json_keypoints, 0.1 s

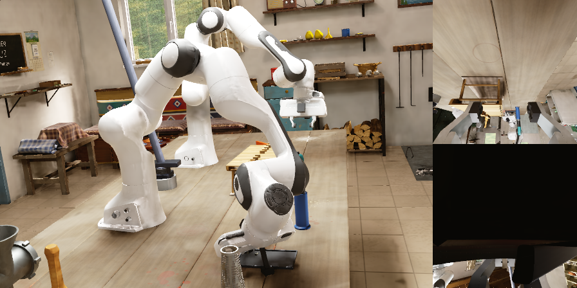R 452 -597 20, -41 58 -70, -81 -58 0, 6. L 531 337 164, -5 -42 -91, 99 -11 0, 60. Camera 720 -1784 579, -26 94 -22, 97 24 -9
{"right": {"points": [501.7, -666.6, 104.6, 462.8, -589.6, 20.3, 441.5, -604.8, 20.2]}, "left": {"points": [536.5, 386.9, 273.3, 570.8, 332.6, 164.3, 491.2, 341.3, 164.3]}}

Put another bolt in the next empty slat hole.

{"right": {"points": [502.1, -661.0, 128.3, 461.1, -585.9, 43.6, 444.7, -598.2, 43.0]}, "left": {"points": [536.5, 386.8, 273.3, 570.9, 332.5, 164.3, 491.2, 341.3, 164.3]}}
